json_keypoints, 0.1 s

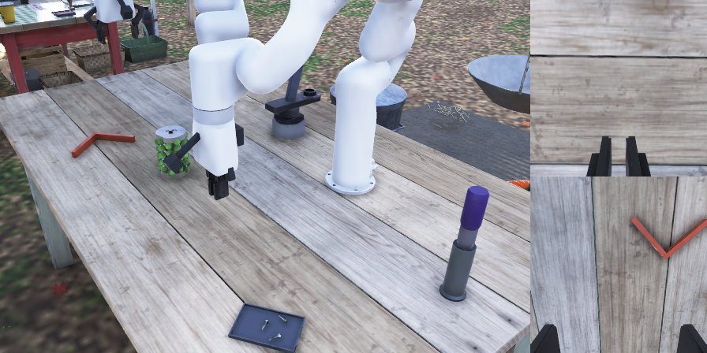R 381 -310 291, 0 0 -100, 100 0 0, 89. L 447 331 132, 0 0 -100, 1 -100 0, 12. Camera 860 1068 644, -50 -70 -51, -81 59 0
{"right": {"points": [381.5, -309.8, 410.8, 326.4, -309.5, 291.1, 435.4, -309.8, 290.6]}, "left": {"points": [447.0, 331.8, 252.2, 446.9, 315.6, 132.2, 446.6, 347.3, 132.1]}}

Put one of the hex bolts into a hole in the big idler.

{"right": {"points": [381.5, -309.9, 410.8, 326.4, -309.6, 291.1, 435.3, -309.9, 290.6]}, "left": {"points": [455.7, 383.8, 246.0, 456.0, 368.2, 126.0, 455.9, 400.0, 126.0]}}
